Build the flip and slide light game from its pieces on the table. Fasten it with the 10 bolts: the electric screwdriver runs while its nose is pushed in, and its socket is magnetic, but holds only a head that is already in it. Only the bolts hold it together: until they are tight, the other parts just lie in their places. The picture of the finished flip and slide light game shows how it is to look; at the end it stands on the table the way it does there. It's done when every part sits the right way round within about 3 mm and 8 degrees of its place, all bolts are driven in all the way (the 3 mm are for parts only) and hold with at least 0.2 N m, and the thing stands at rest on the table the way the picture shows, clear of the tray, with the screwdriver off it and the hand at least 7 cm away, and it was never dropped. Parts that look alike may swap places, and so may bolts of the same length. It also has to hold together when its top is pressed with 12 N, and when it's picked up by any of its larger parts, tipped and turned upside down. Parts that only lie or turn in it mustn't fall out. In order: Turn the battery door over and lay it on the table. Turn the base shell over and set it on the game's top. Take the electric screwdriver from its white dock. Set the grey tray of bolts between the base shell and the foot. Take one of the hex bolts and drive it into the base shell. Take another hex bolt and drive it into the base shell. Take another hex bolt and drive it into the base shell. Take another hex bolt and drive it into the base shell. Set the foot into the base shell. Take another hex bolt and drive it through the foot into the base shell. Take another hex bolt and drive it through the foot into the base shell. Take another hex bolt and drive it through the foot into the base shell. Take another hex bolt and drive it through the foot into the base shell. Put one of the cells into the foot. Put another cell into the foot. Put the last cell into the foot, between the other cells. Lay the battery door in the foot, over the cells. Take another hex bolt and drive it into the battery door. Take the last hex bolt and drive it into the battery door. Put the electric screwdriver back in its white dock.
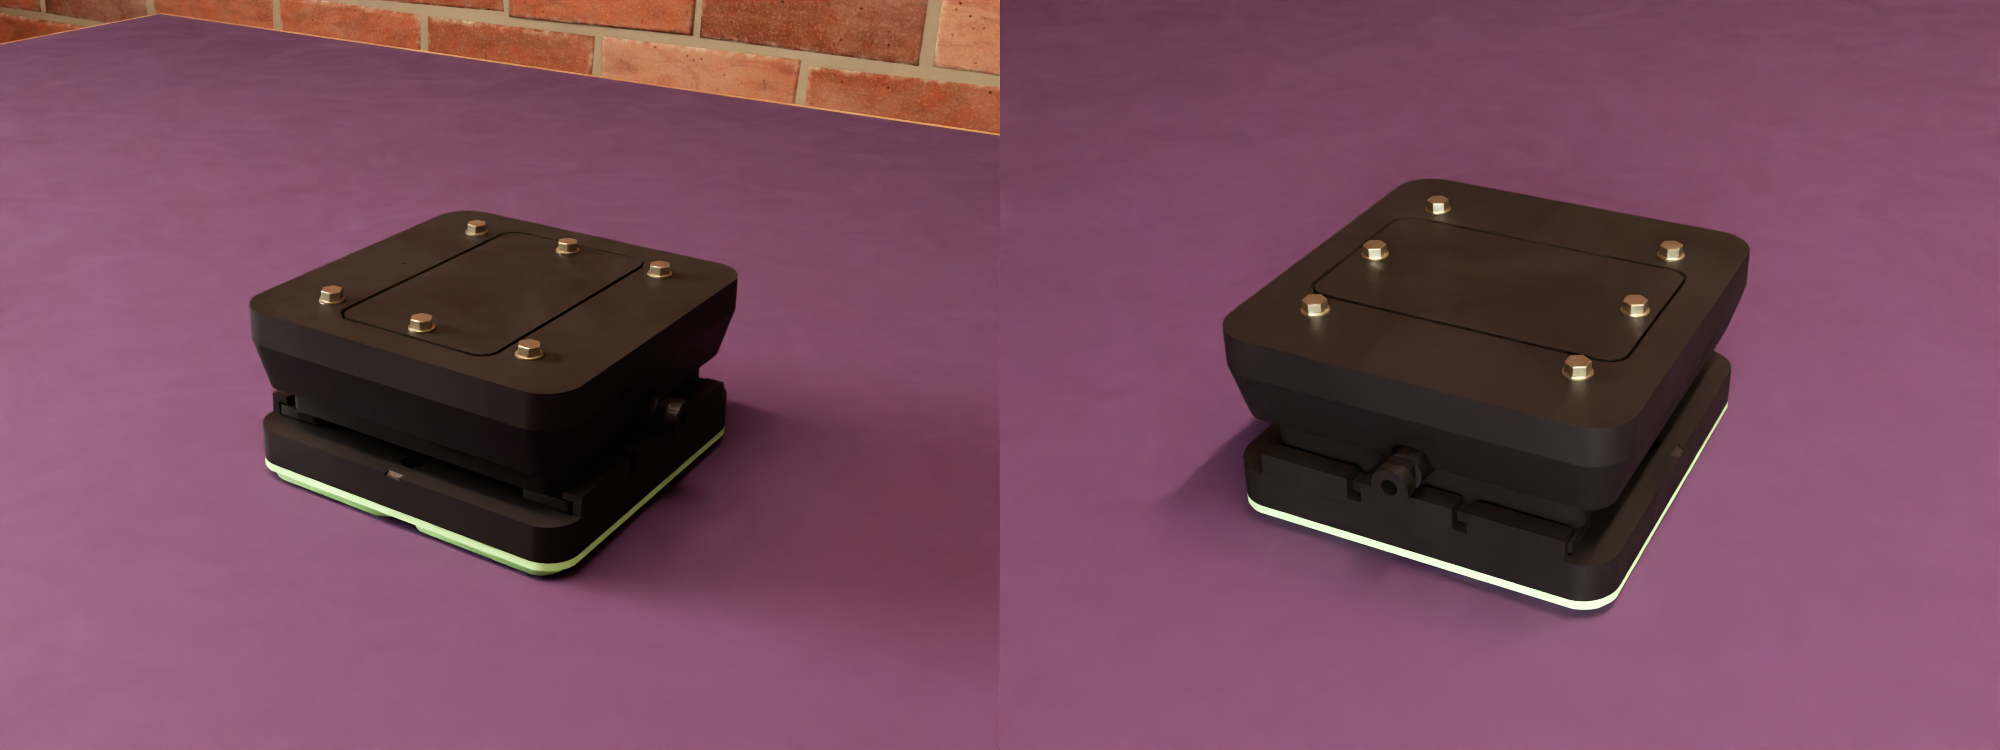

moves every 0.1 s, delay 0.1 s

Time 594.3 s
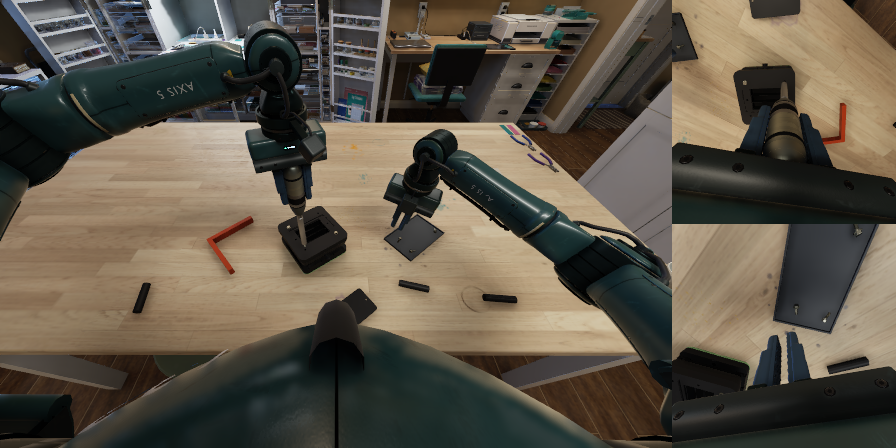C548 R544614351491600502587508451009e597574295 L484575333501600501406501467033e415531308 E500548

R505520499499507495500
R501518499
R499512500
R499506501500500500500
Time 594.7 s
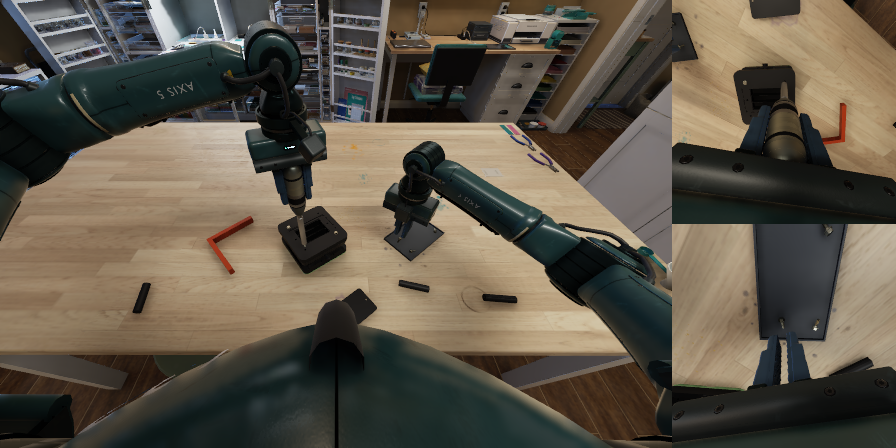C548 R547621350501600500580499440009e595576295 L484575333501600501406501467033e415531308 E500548

hold
hold
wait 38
R500502500 L500500500
R501505500 L500502500
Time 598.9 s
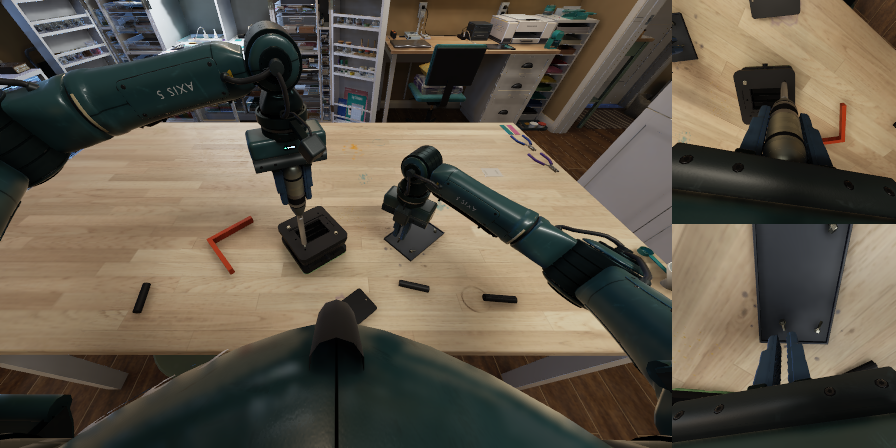C548 R547623350501600500580499440009e595576295 L484575333501600501406501467033e415531308 E500548

R501509500500501500500 L500504499
R501512500 L500505498
R500512500500501500500 L500505499
R500511500500501500500 L500504500
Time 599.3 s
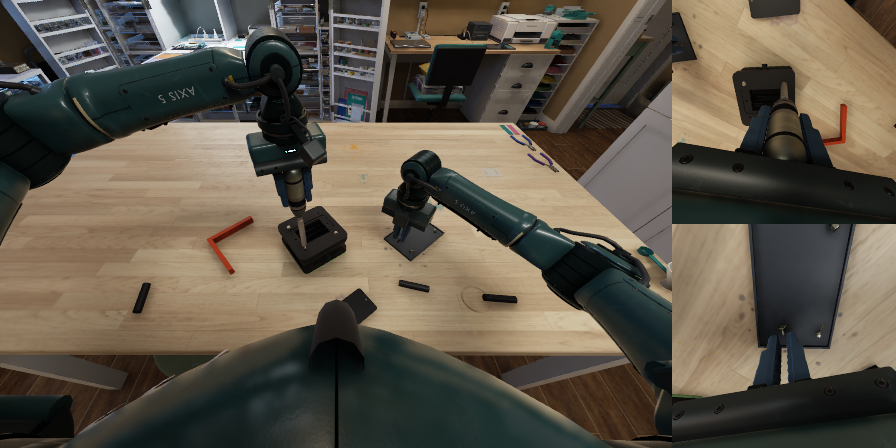C548 R547626350501600500579499439009e595577294 L484576333501600501406501467033e414532308 E500548

R500508501 L500503500
R500507500 L500502500
L500501500
hold
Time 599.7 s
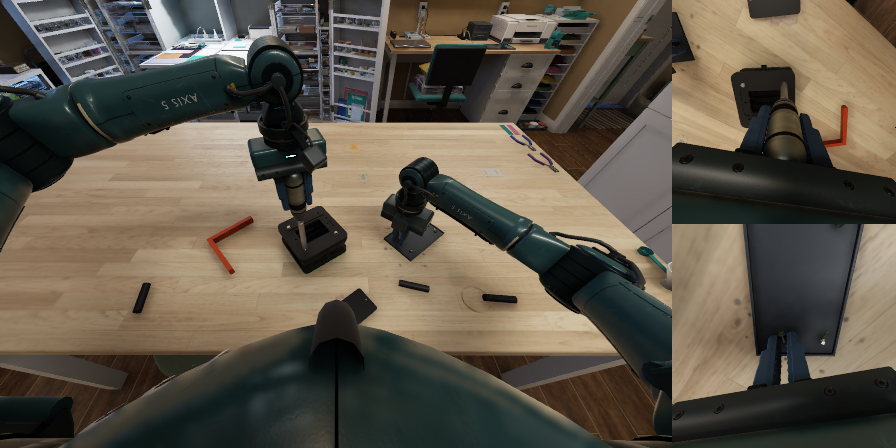C548 R547630350501600500579499438009e594578293 L484578333501600500406501467033e414533308 E500548

R500500500500500500491
hold
R500501500
hold
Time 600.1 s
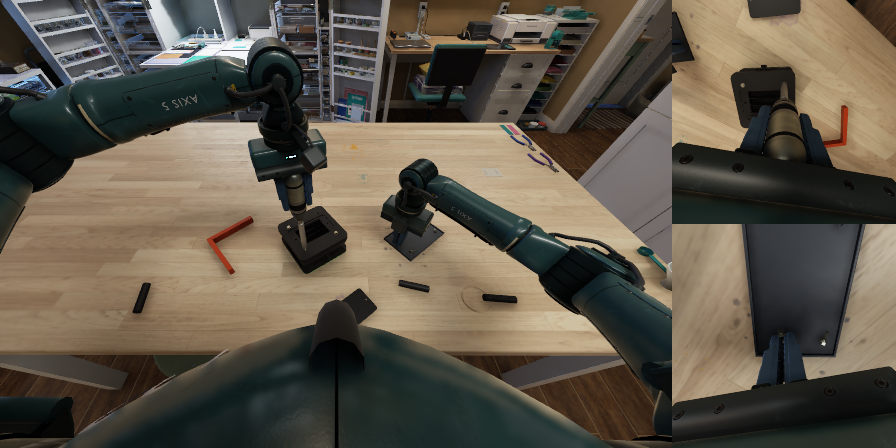C548 R547630350501600500579499438004e594578293 L484578333501600500406501467033e414533308 E500548

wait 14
R500501500500500500509
R500498499
R500494499e500501499
R500486499500499501509
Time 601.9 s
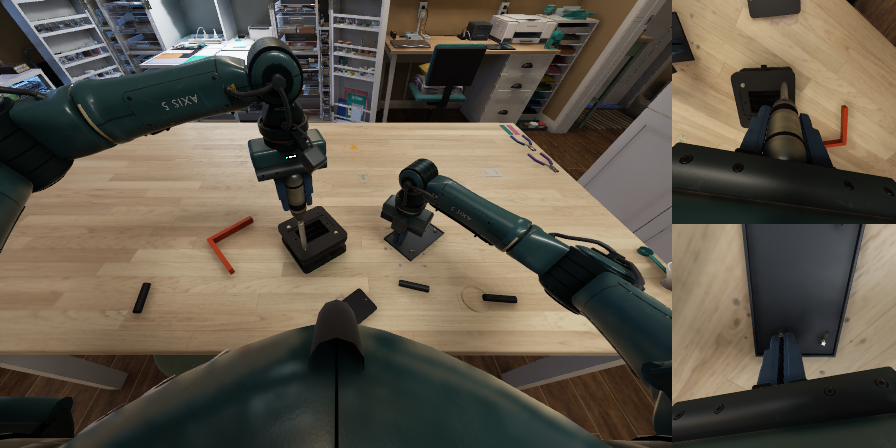C548 R547630350501600499579499438003e594578293 L484578333501600500406501467033e414533308 E500548

R500480500500498502500
R496476499501493505500
R490476497503487509500
R485480496506480514500
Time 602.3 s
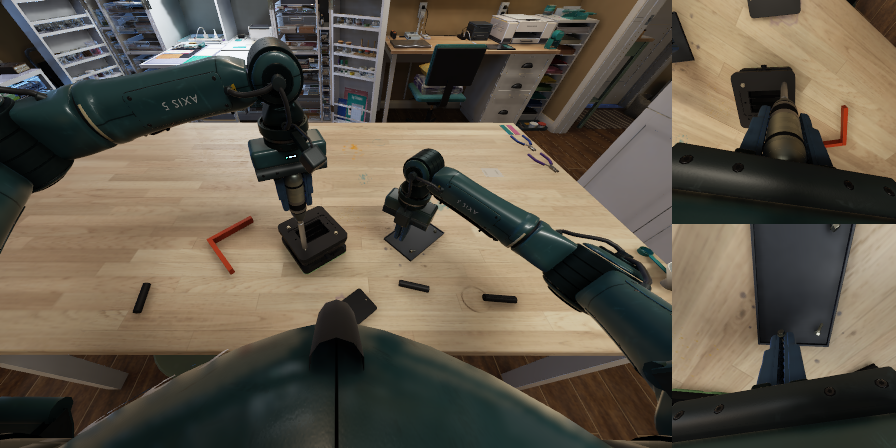C548 R546623350498600500581502442004e596577293 L484578333501600500406501467033e414533308 E500548

R481487494507475517500
R479491493510471519500
R478491492513469520500
R478490491516470521500
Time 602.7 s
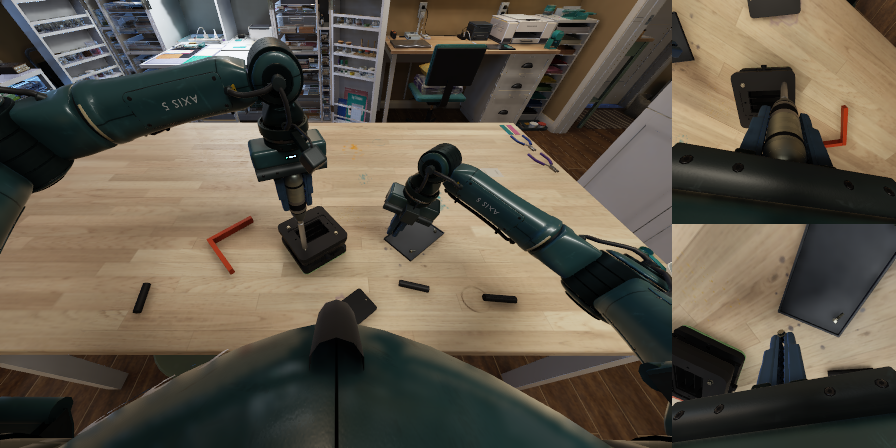C548 R539617348475597505593526473004e601577289 L484578333501600500406501467033e414533308 E500548

R479490492517472520500
R479490493519473519500
R478490493522474519500
R479489493525475518500
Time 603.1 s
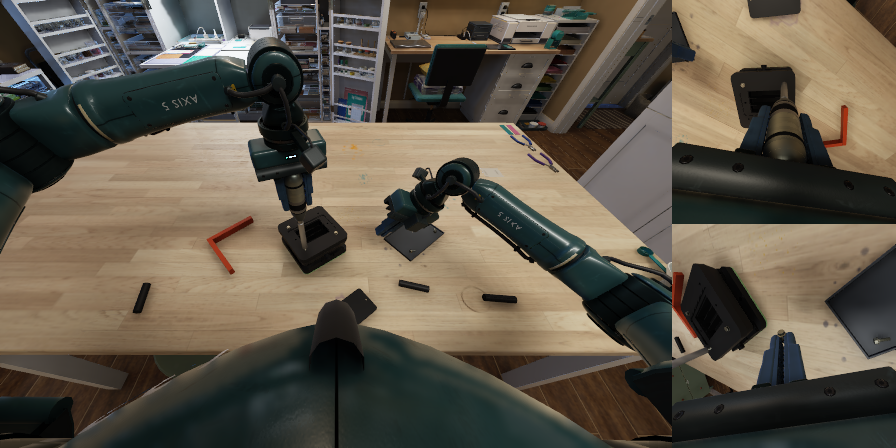C548 R529613346445583511583552521004e606581282 L484578333501600500406501467033e414533308 E500548

R480489492526478518500
R480489492527480517500
R481489491529481517500e496521479
R481487491532483518500
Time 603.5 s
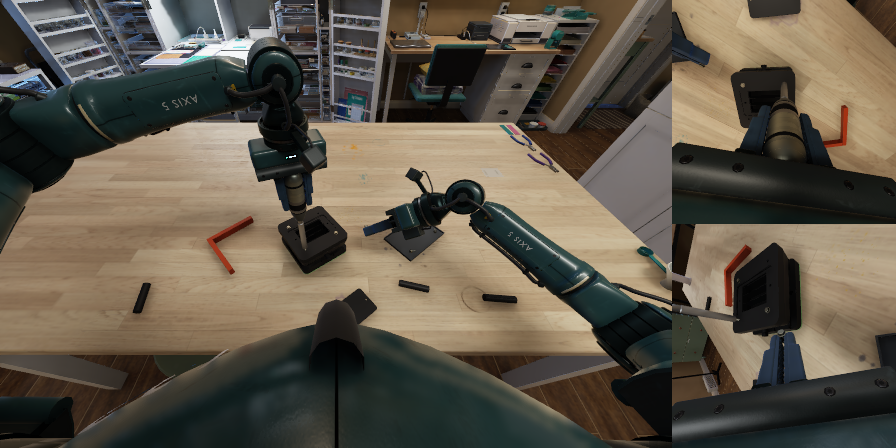C548 R520608343422561516555553564004e608587274 L484578333501600500406501467033e414533308 E500548

R480487491534485518500
R480489493533488516500
R481492494530491515500
R481498496525494512500
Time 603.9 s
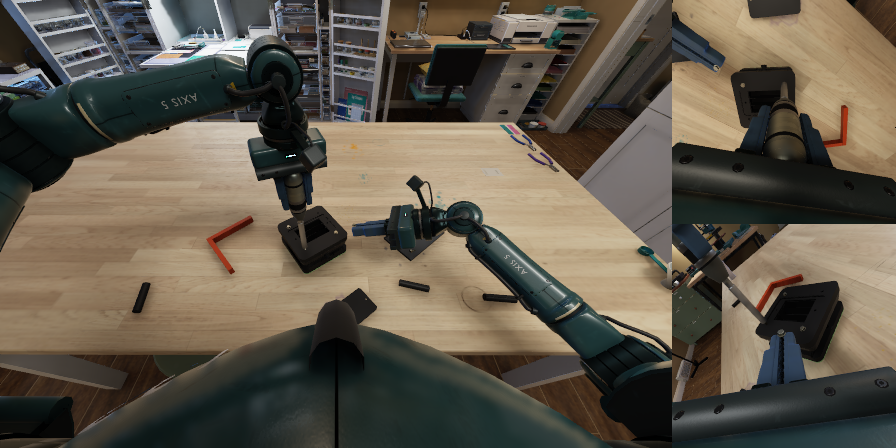C548 R512602340407532519528526592004e603596266 L484578333501600501406501467033e414533308 E500548

R480505498519496509500
R479512500512497505500
R481518500506499502500
R486519501
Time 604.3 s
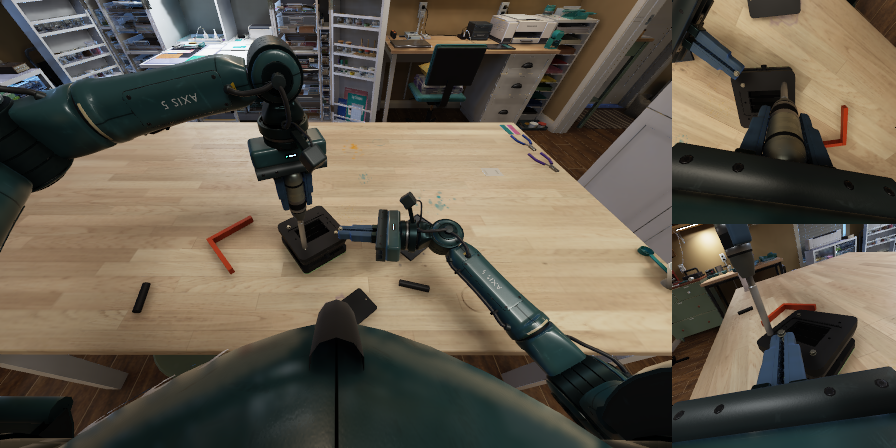C548 R503603339403513519519503598004e593603262 L484578333501600500406501467033e414533308 E500548

R491517502500500500500
R495513502
R497510501
R499507499
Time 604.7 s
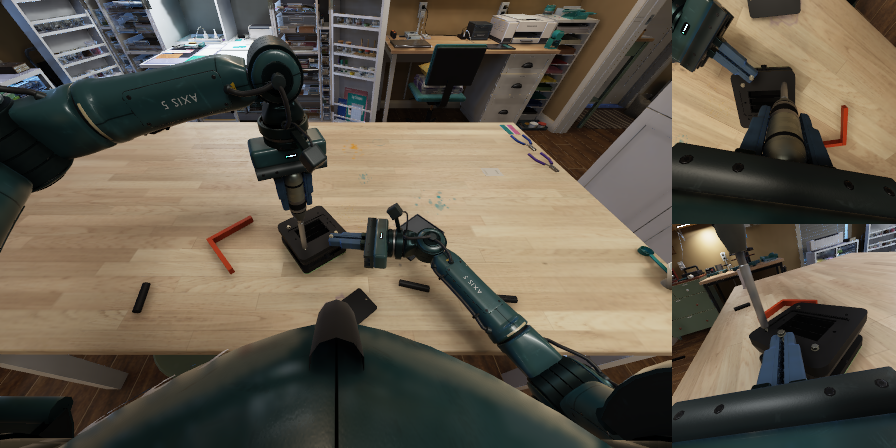C548 R499610339403512519519501598004e588606262 L484578333501600500406501467033e414533308 E500548

R500508499
L500500501
hold
hold
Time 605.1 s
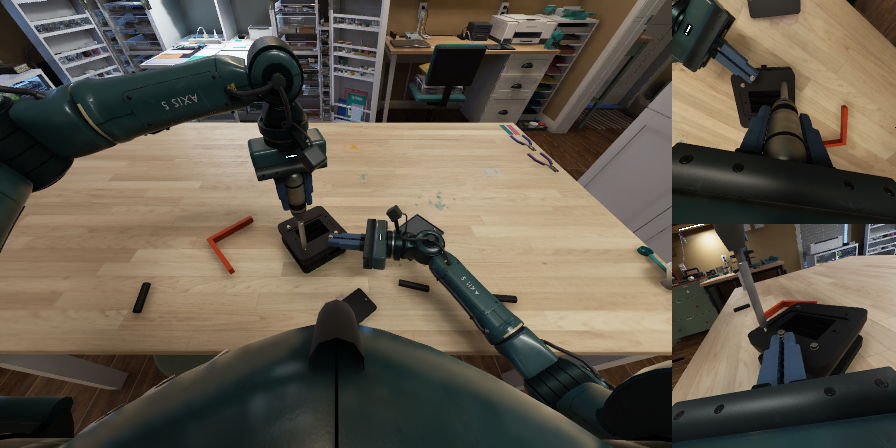C548 R499610340402510519519501598004e587606262 L484578333500600501406501467033e414533309 E500548

hold
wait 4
L500502501
L500505501
L500507501
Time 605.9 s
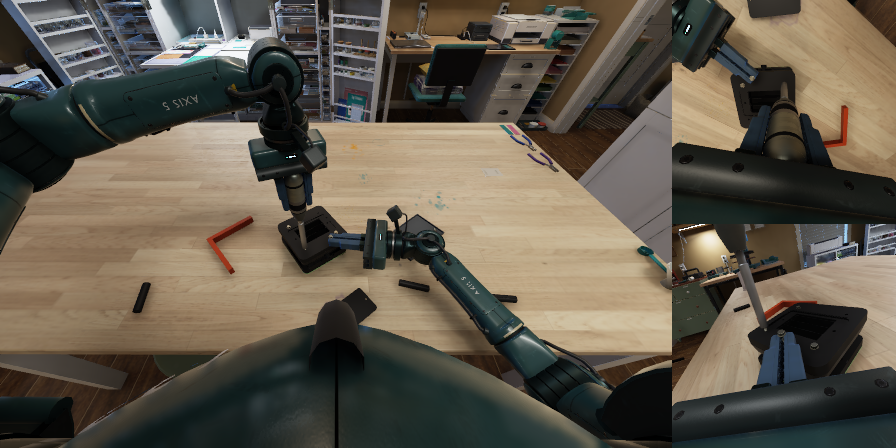C548 R499610340402510519519501598004e587606262 L484579333500600500406501467033e414533309 E500548

L500507501
L500507501
L500506501
L500506501
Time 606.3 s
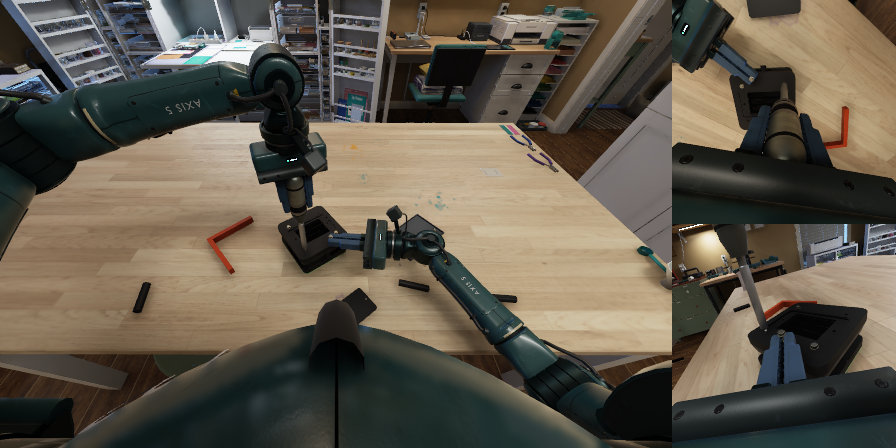C548 R499610340402510519519500598004e587606262 L484580333500600500406500467033e414534309 E500548

L500506501
L500506501
L500506501
hold
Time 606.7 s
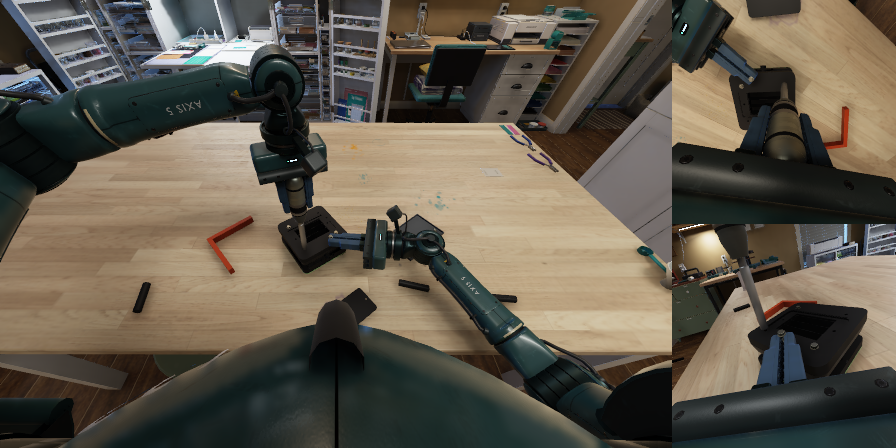C548 R499610340402510519519500598004e587606262 L484580333500600500406500467033e414534309 E500548

L500506501
hold
hold
Le500511500
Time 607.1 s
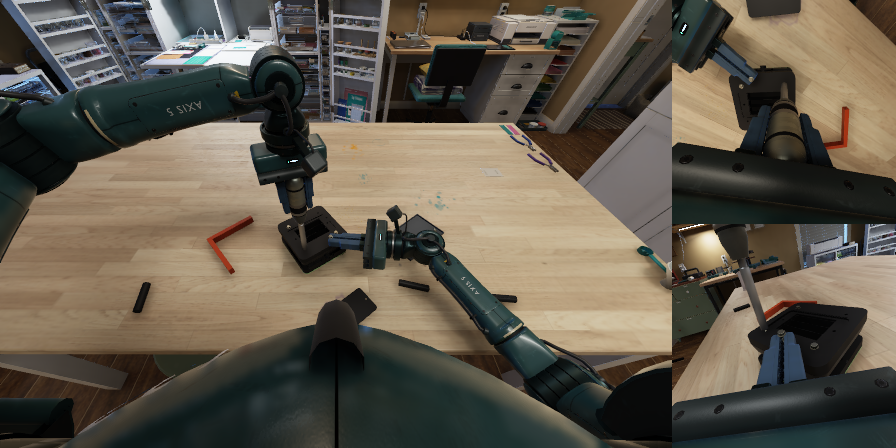C548 R499610340402510519519500598004e587606262 L484580333500600500406500467033e414534309 E500548

L500506501
hold
L500506501
hold
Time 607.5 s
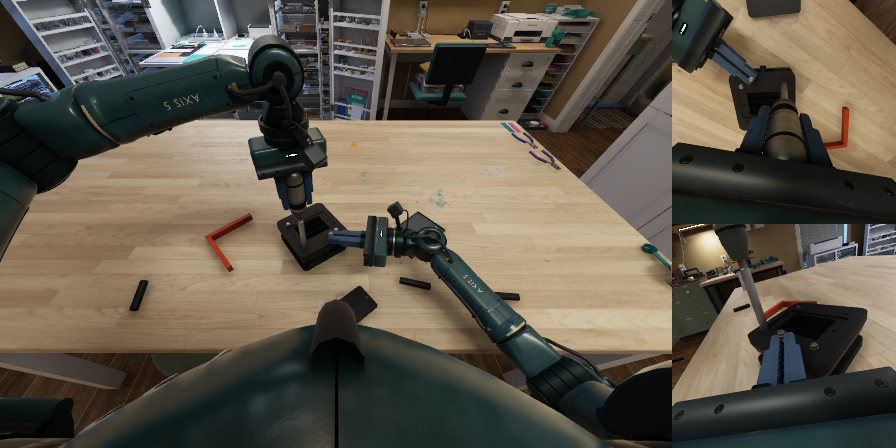C548 R499607340402510519519500598004e588606262 L484578333500600500406500467033e415534309 E500548

L500507501
hold
hold
L500507501
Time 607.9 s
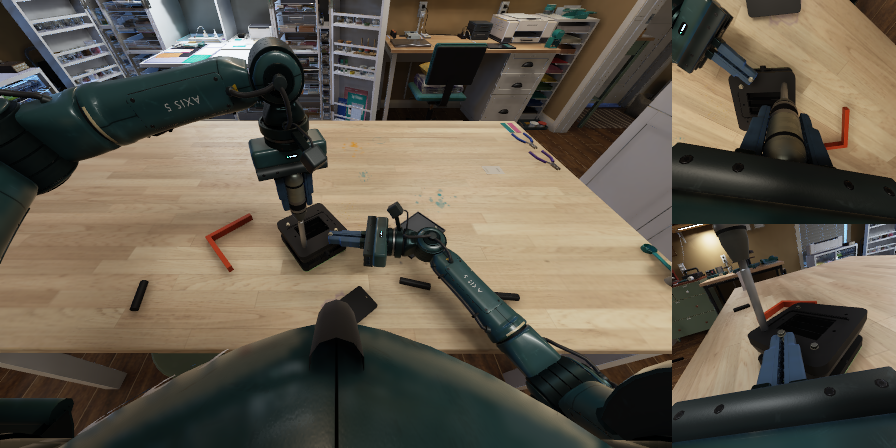C548 R499607340402510519519500598004e588606262 L484578333500600500406500467033e415534309 E500548

hold
L500507501
hold
L500508501
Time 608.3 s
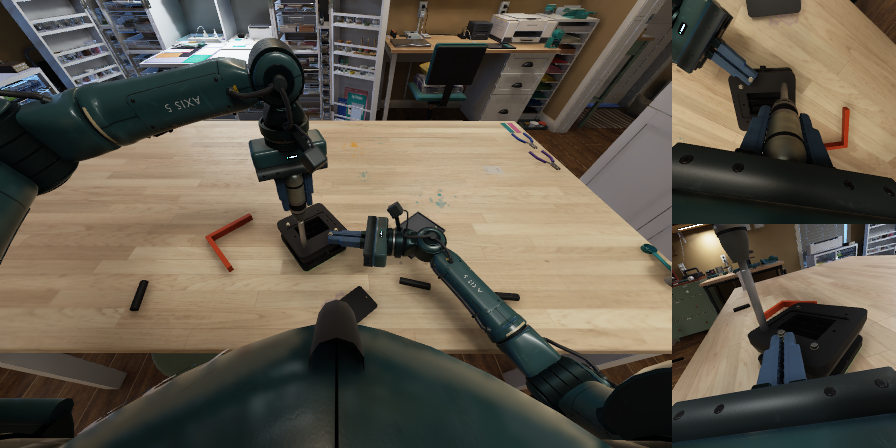C548 R499607340402510519519500598004e588606262 L484578333500600500406500467033e415534309 E500548

hold
hold
hold
hold
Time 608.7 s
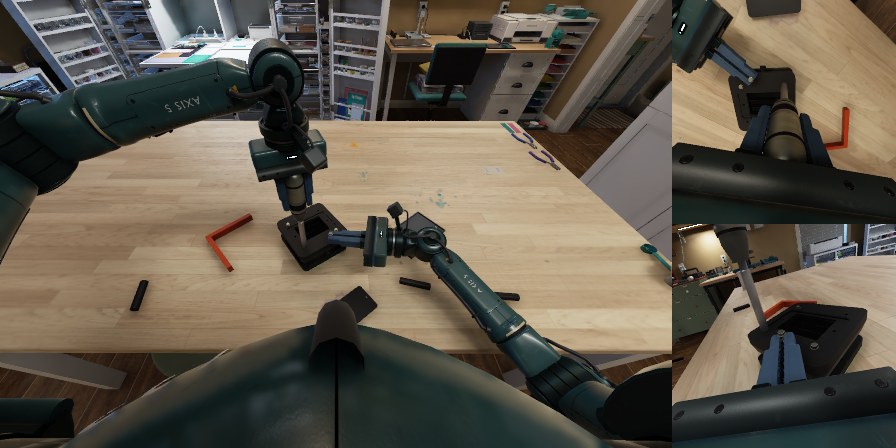C548 R499607340402510519519500598004e588606262 L484578333500600500406500467033e415534309 E500548

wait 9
L499506501
L499504501
L499499501
L500493502
L501485502
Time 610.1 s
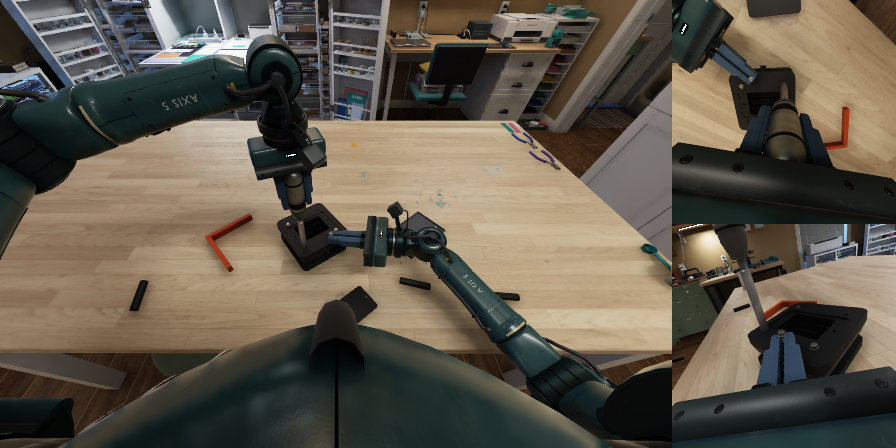C548 R499607340402510519519500598004e588606262 L484577333501600500406501467033e414534309 E500548

L502475502
L509472503
L517477505e518476504
L525485509
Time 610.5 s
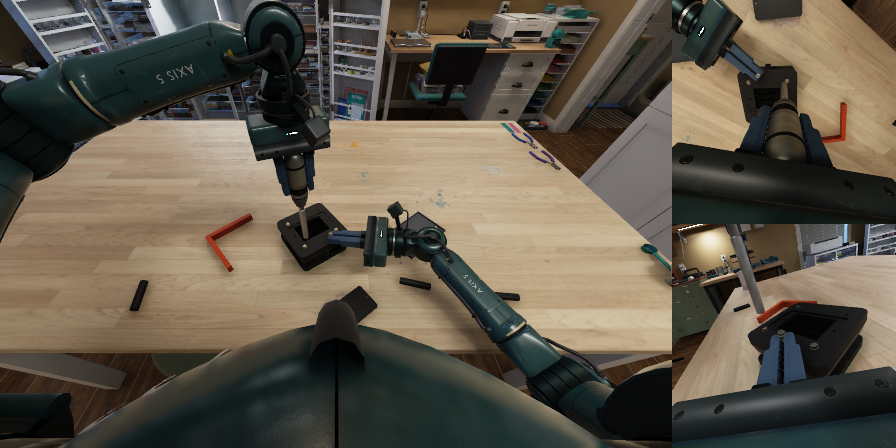C548 R499607340402510519519501598004e588606262 L487568334501600501406501467033e417530309 E500548

L529493512
L527500511
L520501508
L511503505
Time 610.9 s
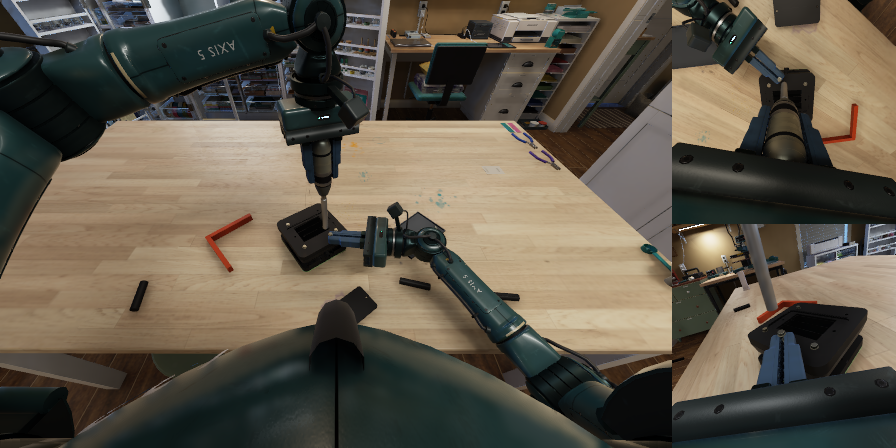C548 R499608340402510519519501598004e588606262 L497566338500600500406500467033e428525312 E500548

L504504502
hold
hold
hold
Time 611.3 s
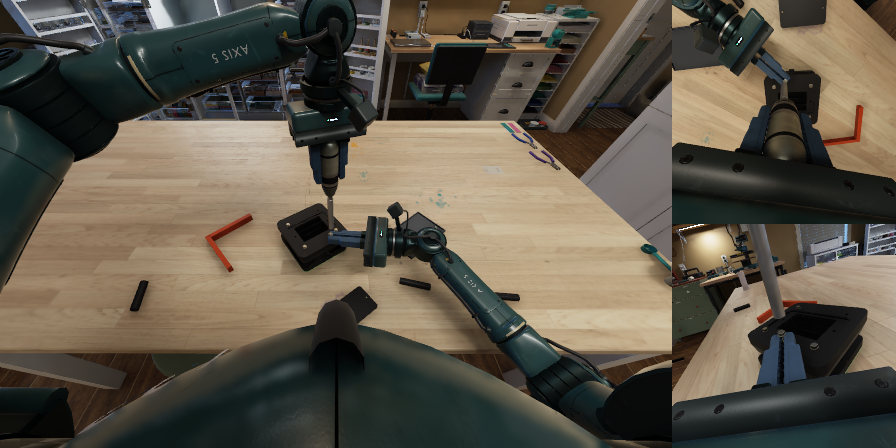C548 R499608340402510519519501598004e588606262 L499567339501600501406501467033e431525313 E500548

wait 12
L500502500
L499504499
L499506499
L499507499
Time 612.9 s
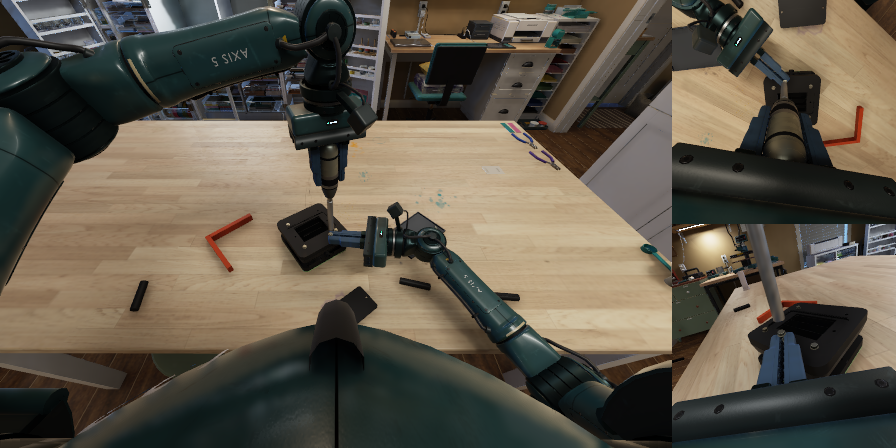C548 R499608340402510519519501598004e588606262 L499568338501600501406501467033e430526313 E500548

L500508499
L500508500
L500507501
L500506501
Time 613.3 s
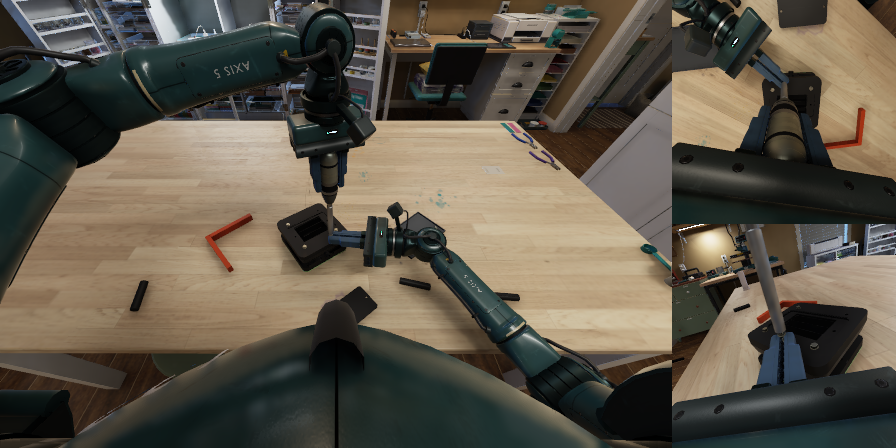C548 R499608340402510519519501598004e588606262 L499572338500600501406501467033e430527313 E500548

L500507500
L500508500
hold
R500508499499500498509 L500506501
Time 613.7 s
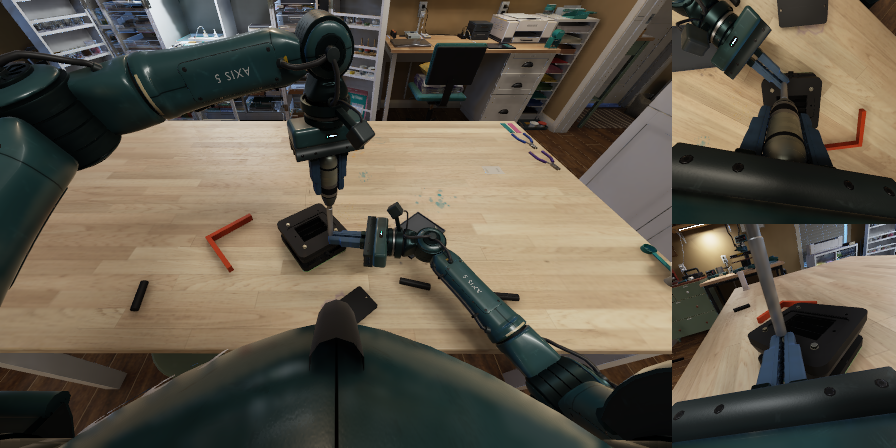C548 R499608340402510519519501598004e588606262 L499573338500600501406501467033e429528313 E500548

hold
hold
hold
hold
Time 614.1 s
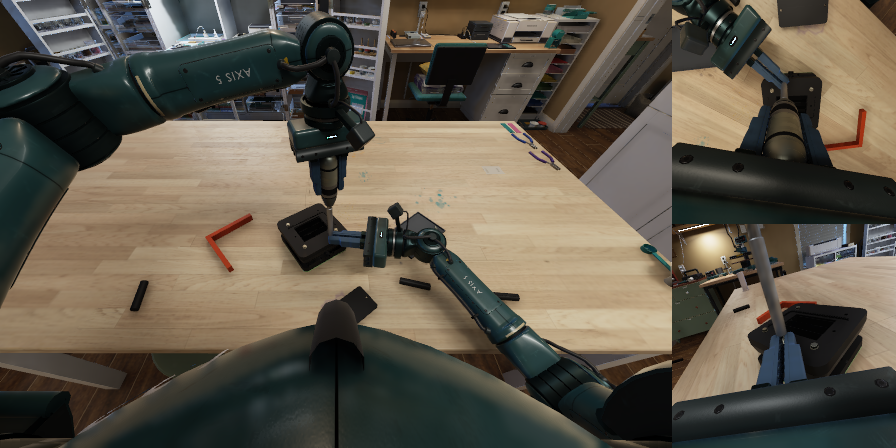C548 R499608340402510520520500598004e588606262 L499573338501600501406501467033e429528313 E500548

hold
L500504501
hold
hold
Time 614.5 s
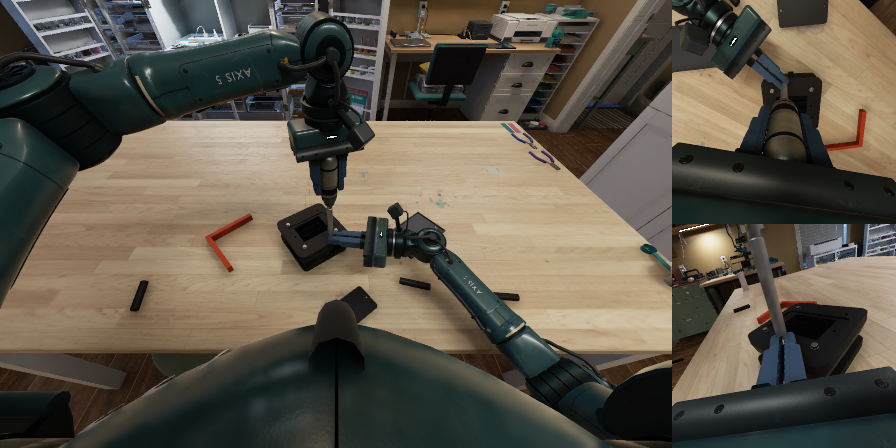C548 R499608340402510519520500598004e588606262 L499573338501600501406501467033e429528313 E500548

hold
hold
hold
hold
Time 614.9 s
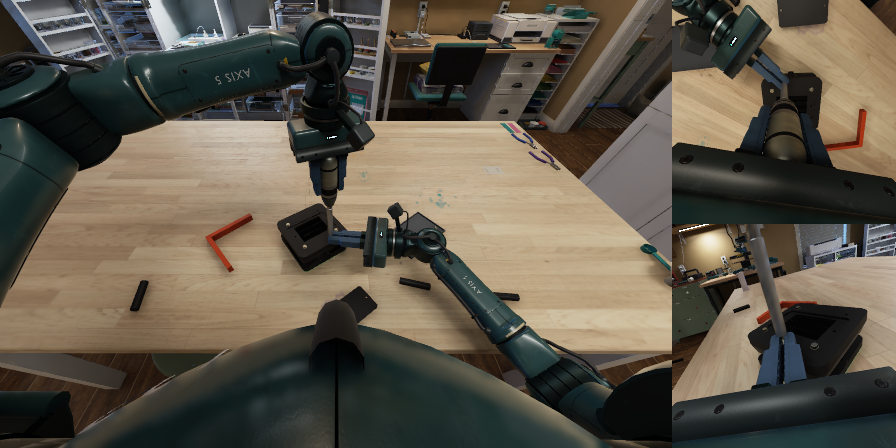C548 R499608340402510520520500598004e588606262 L499573338501600501406501467033e429528313 E500548

hold
hold
hold
R500508499499499497490
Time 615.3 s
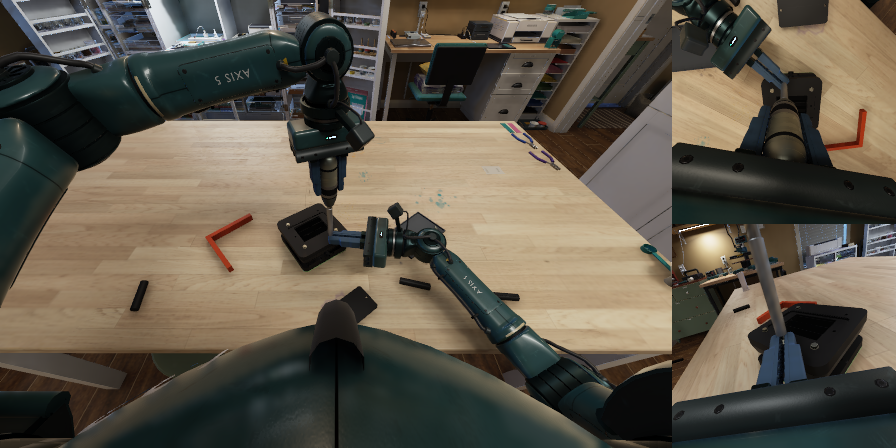C548 R499608340402510520520500598004e588606262 L499573338501600501406501467033e429528313 E500548

R500501501500500500500 L500500501
hold
hold
hold
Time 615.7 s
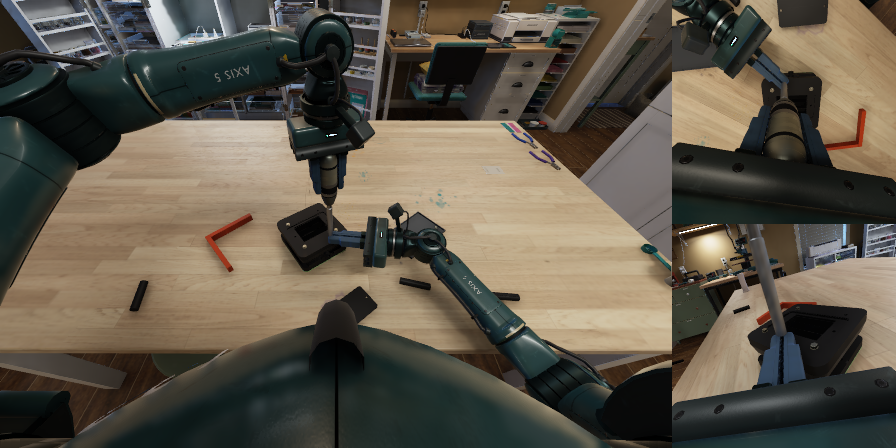C548 R499607340402509520520501598003e588606261 L499572338501600501406501467033e429528313 E500548

hold
R500500500
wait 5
L500501500
R500499500
hold
R500498500 L500500500
R500498500500500500514
R499498500500500500511 L500501501
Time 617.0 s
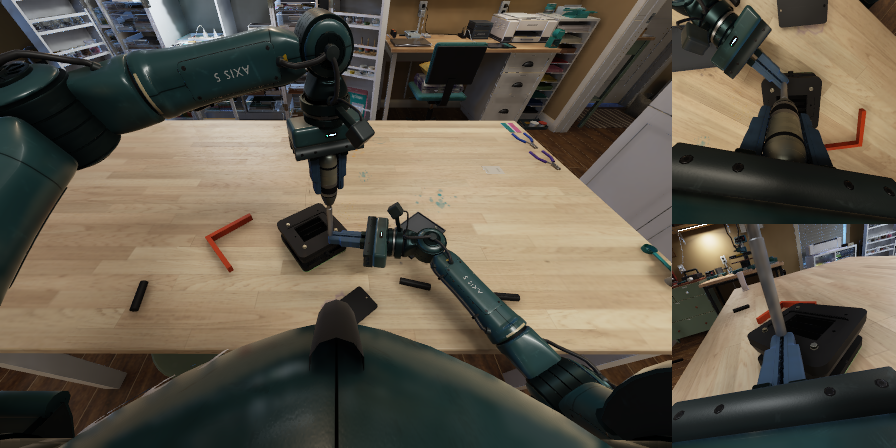C548 R499608340402510520520501598003e588606261 L499572338501600500406501467033e429528313 E500548

hold
hold
L500501499
L500500499
L500498499
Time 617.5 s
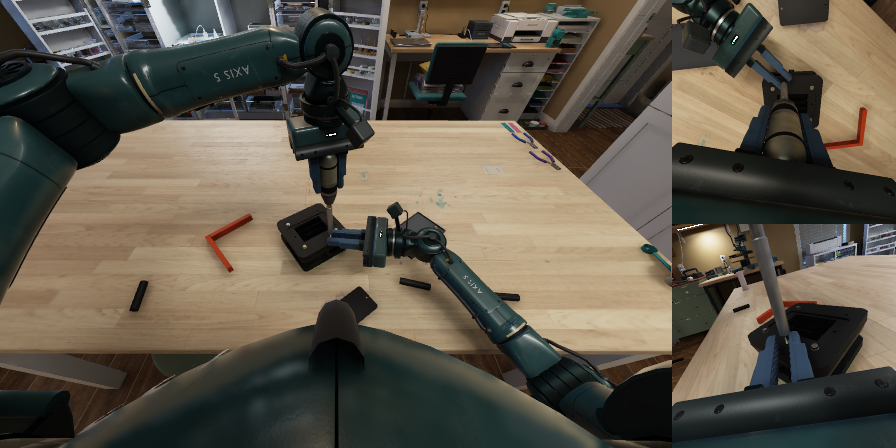C548 R499607339402510520520501598014e588606262 L499572338501600501406501467033e429528313 E500548

L499494500
R503498500 L499490501
R508497498 L499484504
R515493498 L497483510
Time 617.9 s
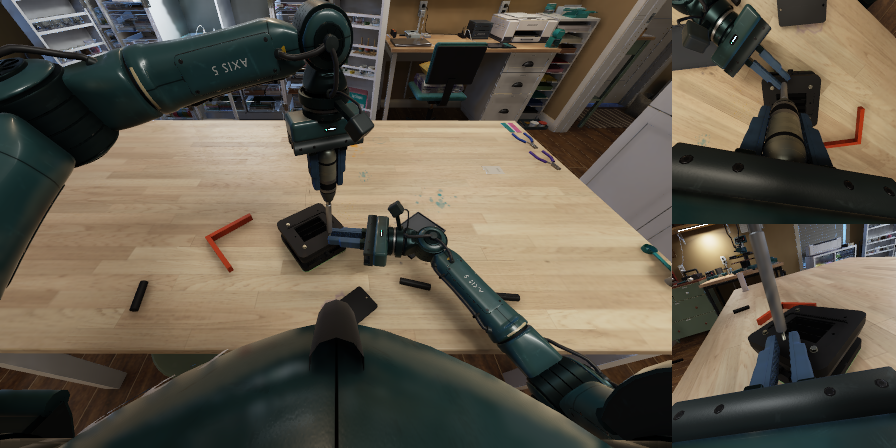C548 R499606340402510520520500598014e588606262 L499570338501600500406501467033e430527312 E500548

R521489500 L493488519
R523486506500500500493 L490495528
R522485516499500499500 L488500534
R519485524 L488502535
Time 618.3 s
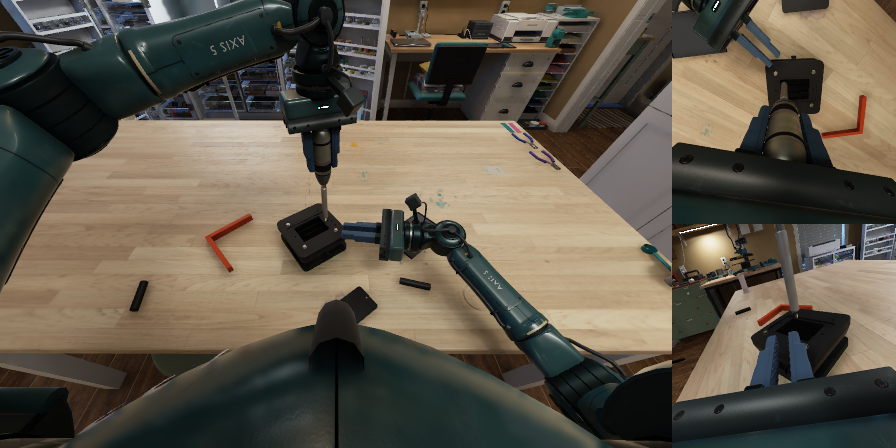C548 R508601341402510520520501598009e594604261 L495566347501600500406501467033e431525312 E500548

R515487528500499498500 L488505532
R510491524 L490508527
R506494516 L493510519
R504497508 L496510512
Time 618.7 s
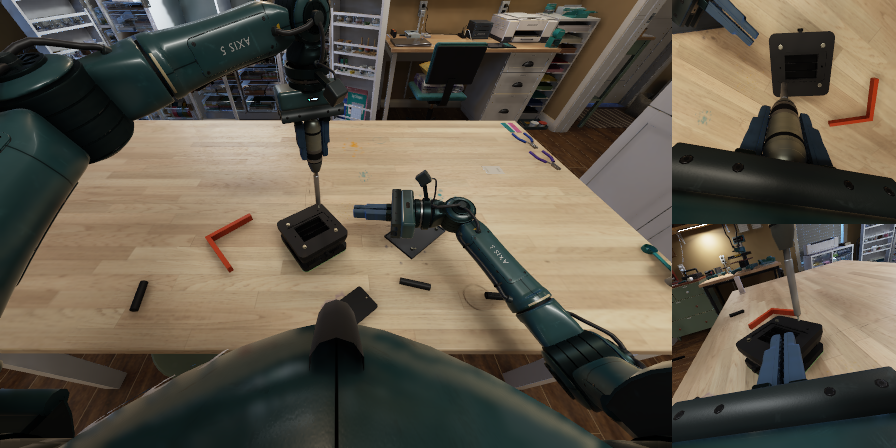C548 R513597351403512519519501598003e595599269 L491569360501600500406501467033e434526313 E500548

L498509506
R500499500 L499507502
hold
R500500500
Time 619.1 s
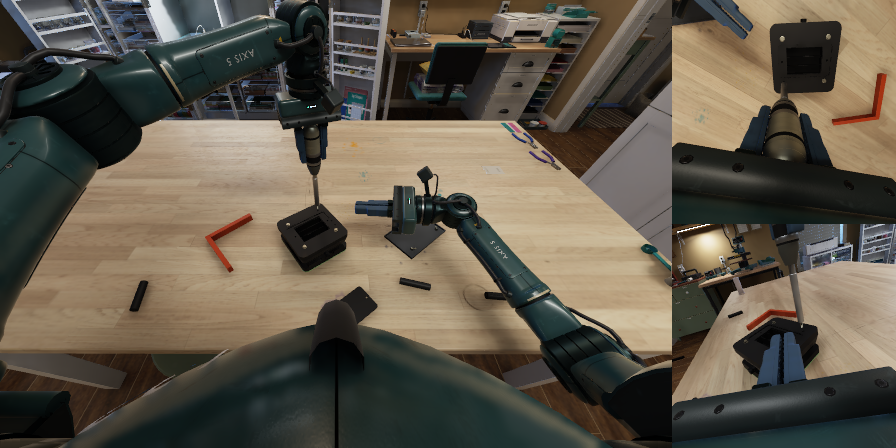C548 R514596352403512519519501598003e594598271 L490572362501600501406501467033e435528314 E500548

hold
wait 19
R499500500 L500500500
R495501501 L500501500
R489504502499500500500 L500502500
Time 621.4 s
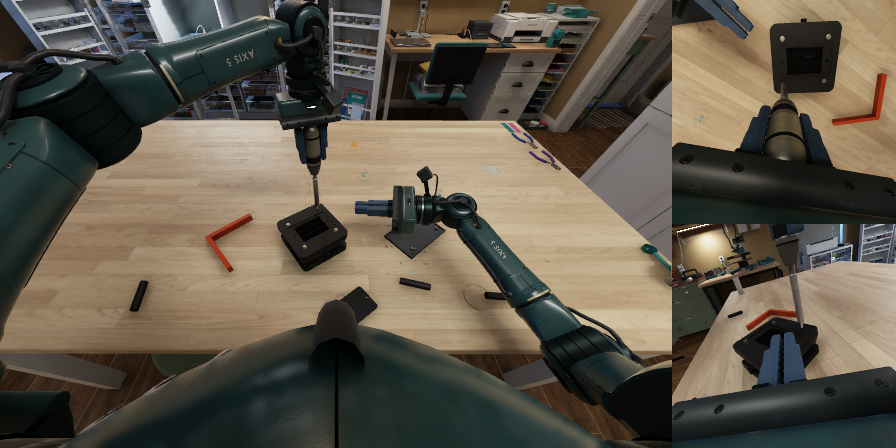C548 R514596353403512519519501598003e594598271 L490572362501600501406501467033e435528314 E500548

R484508505 L500504500
R480513506 L500505500
R480518504 L500505501
R482519501 L500504501
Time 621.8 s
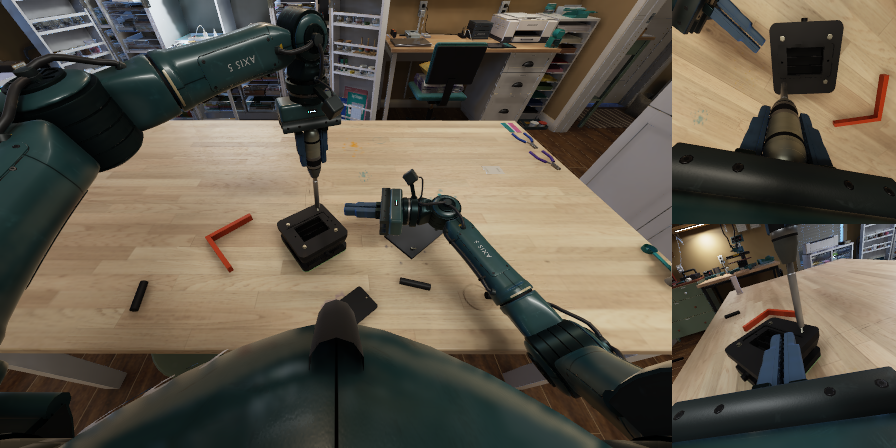C548 R508599354403512519519502598003e590599273 L490574362501600501406501467033e435529314 E500548

R487517501
R492515501 L500501500
R497512501
R500509500
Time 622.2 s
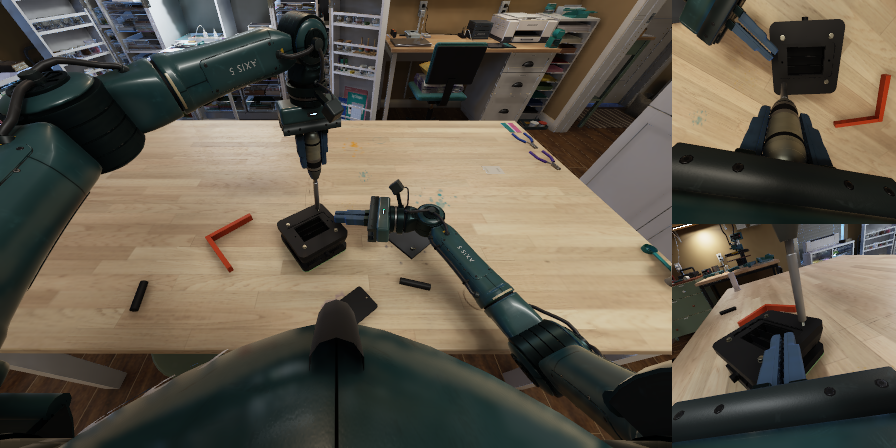C548 R502607355403512519519502598003e585601274 L490576362501600500406501467033e435530314 E500548

R500505500
R500506500
hold
hold
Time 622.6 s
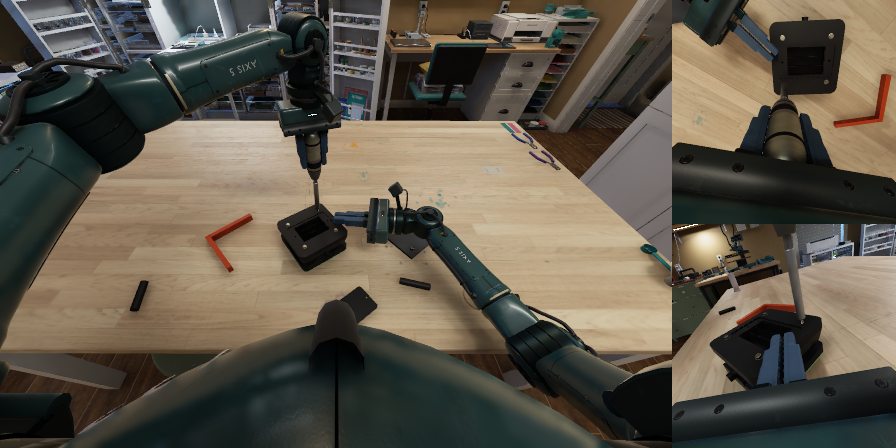C548 R502608356402511519519501598003e584602274 L490576363501600501406501467033e435530314 E500548

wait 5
L500501500
L500504500
L500507500
L500507501
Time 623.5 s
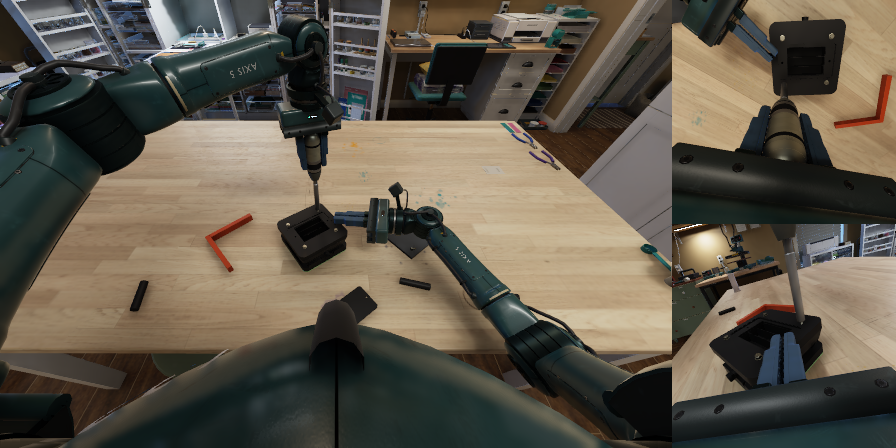C548 R502608356402511519519501598003e583602274 L490576362501600501406501467033e434530314 E500548

L500508501
L500507501
hold
L500507501
